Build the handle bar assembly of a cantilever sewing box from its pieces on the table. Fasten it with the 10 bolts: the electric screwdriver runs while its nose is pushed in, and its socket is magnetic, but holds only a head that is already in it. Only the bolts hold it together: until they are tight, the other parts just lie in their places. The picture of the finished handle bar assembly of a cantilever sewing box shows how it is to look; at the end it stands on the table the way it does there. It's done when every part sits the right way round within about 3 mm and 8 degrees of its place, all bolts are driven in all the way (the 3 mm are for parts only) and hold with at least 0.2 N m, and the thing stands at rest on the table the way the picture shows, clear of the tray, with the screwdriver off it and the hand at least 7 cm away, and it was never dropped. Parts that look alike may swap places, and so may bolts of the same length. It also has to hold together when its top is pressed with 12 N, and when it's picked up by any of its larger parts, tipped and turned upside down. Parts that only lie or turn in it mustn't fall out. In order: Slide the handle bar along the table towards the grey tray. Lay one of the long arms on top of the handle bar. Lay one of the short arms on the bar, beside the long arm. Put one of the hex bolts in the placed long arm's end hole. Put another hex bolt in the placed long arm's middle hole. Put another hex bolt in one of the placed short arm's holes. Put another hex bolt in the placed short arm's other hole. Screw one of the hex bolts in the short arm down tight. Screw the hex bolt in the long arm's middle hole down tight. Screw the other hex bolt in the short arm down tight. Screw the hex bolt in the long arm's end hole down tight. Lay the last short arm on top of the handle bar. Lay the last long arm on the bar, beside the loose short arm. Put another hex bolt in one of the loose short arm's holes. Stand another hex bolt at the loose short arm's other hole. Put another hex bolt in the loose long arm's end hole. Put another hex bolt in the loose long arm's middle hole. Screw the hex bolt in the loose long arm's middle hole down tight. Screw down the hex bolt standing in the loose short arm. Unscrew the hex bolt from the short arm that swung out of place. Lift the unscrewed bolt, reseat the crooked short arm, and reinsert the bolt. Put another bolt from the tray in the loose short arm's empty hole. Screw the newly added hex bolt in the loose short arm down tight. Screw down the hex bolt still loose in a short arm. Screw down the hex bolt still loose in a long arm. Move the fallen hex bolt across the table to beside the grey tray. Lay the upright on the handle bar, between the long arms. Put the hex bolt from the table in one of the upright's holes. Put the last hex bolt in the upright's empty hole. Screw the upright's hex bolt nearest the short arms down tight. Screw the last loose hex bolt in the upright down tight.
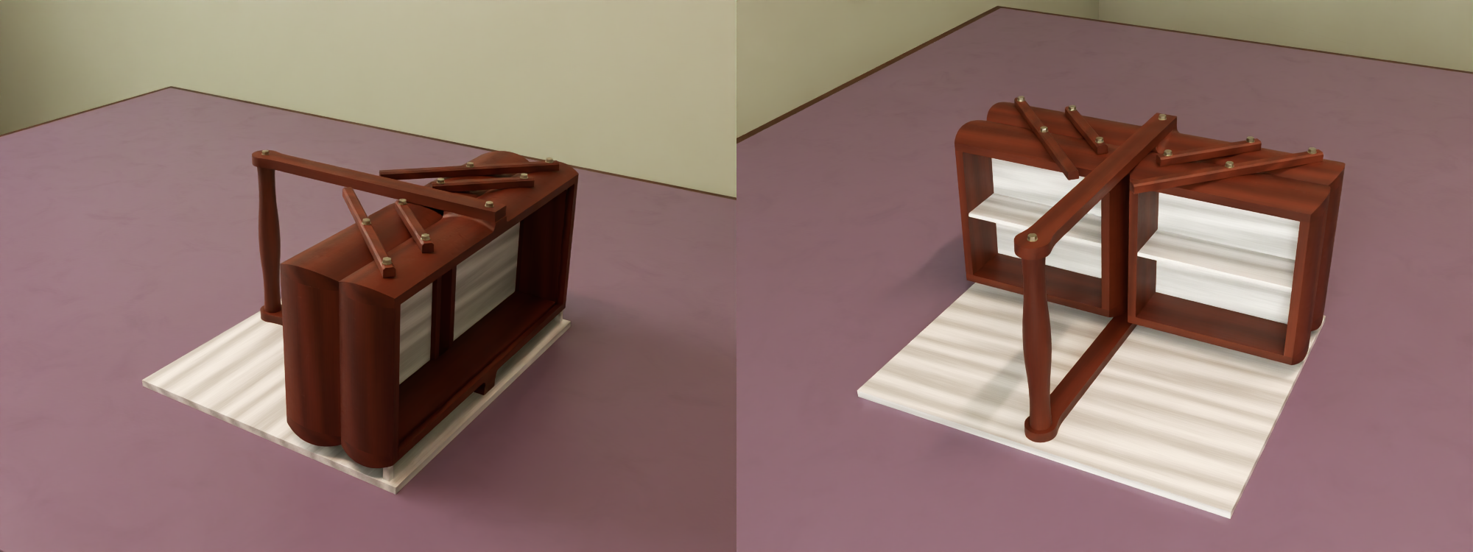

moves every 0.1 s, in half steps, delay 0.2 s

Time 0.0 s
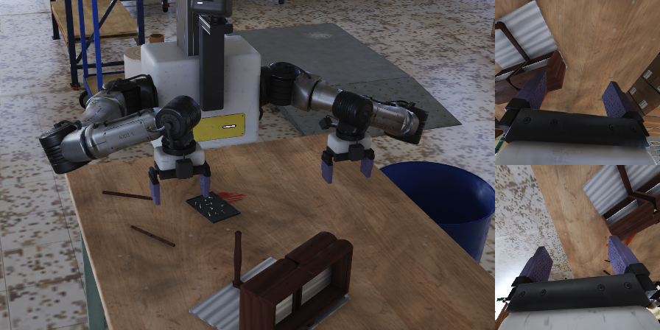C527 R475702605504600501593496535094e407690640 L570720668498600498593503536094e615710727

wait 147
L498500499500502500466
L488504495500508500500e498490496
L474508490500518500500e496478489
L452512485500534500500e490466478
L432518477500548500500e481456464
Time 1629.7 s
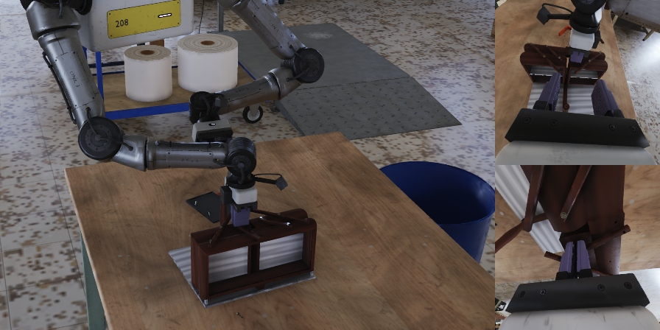C527 R505749653502600497556496417014e423693656 L491723693534537414407499463054e546687772

R498500499500380500500
R500498500500382500500e508468464
R500500500500382500500
R501500498500382500500
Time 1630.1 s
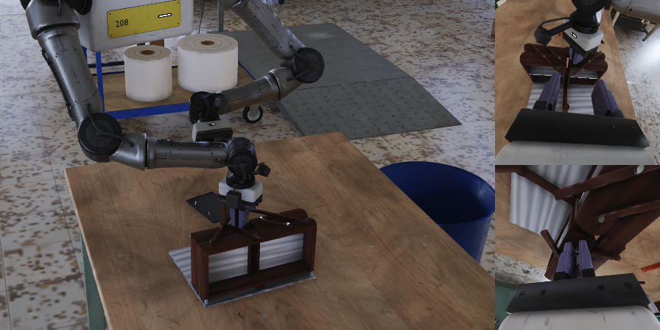C527 R506749654504600499598495481009e424687649 L491723693534537414407499463054e546687772

R500500500502382501500
R500500500502382501500e513468474
R500500500500382500500
R500500500500382500500
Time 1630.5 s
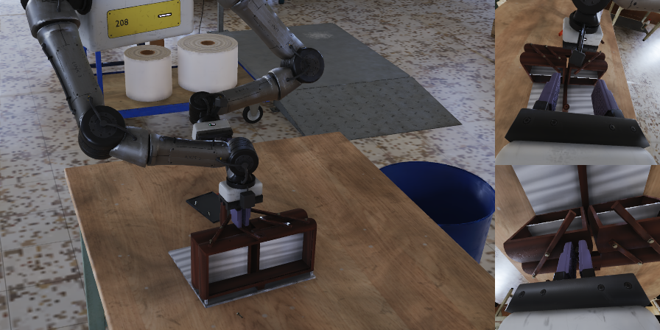C527 R506749656503600503569496572009e426681643 L491723693534537414407499463054e546687772

R499500502500382500500
R500498500500382500500e513470482
R500498500500382500500
R502498501500382500500
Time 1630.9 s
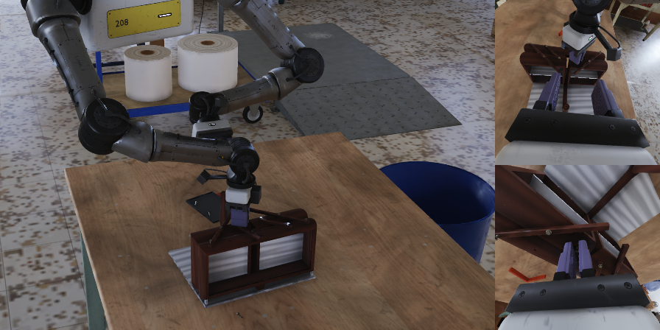C527 R505749657500600504487496599009e429675639 L491723693534537414407499463054e546687772

R502500501500382500500
R500500500500382500500e515472486
R500500497500382500500
R498500499500382500500
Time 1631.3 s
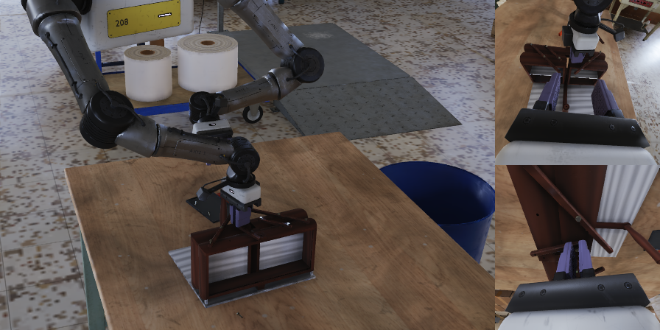C527 R504749657498600503421496562009e432669636 L491723693534537414407499463054e546687772

R499500502500382500500
R500500503500382500500
R500500500500382500500e517476496
R501500498500382500500
